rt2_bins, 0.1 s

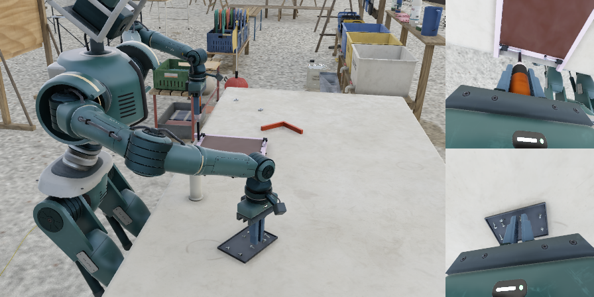R 523 -215 43, 0 0 -100, -55 -84 0, 9. L 218 430 159, 0 0 -100, 0 -100 0, 30. Base. Camera 602 -1196 738, -16 90 -41, 98 17 1

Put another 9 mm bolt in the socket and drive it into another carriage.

0 128 128 128 128 128 128 232 128 128 128 128 128 128 255 128 128 128
